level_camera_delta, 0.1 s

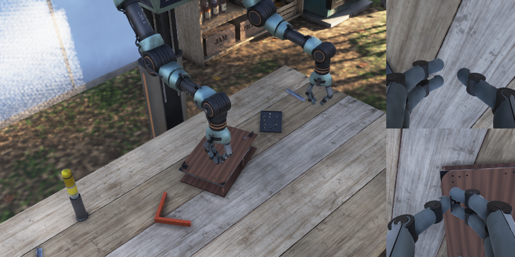R 8 1076 1152, 0 100 0, -87 0 50, 0, tips 0 -8 146, 12 7 147, -12 7 147. L 444 1140 1544, 0 100 0, 88 0 -47, 16, tips 0 17 145, 12 -16 147, -12 -16 146. Base. Camera 2012, -5 63 78, 100 8 0

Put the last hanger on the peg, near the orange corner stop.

R499500499500500500500t500504499i500497499m500497499 L499499499500500500501t500500500i500500500m500500500 B500517500
